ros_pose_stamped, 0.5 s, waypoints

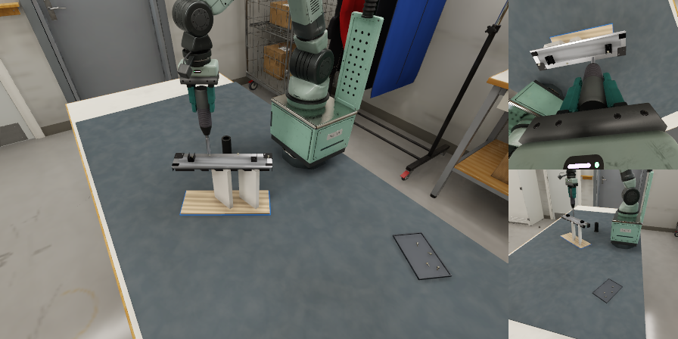R 436 11 1118, 0 -1 -100, 84 -54 1, 37. Camera 703 676 1482, -42 -64 -65, -84 55 0
pose: {position: {x: 0.4359, y: 0.0112, z: 1.1182}, orientation: {x: 0.878, y: 0.478, z: 0.000, w: 0.004}}
gripper: {position: 0.0373}

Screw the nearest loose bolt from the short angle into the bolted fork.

pose: {position: {x: 0.4376, y: 0.0102, z: 1.1182}, orientation: {x: 0.878, y: 0.479, z: -0.001, w: -0.002}}
gripper: {position: 0.0006}
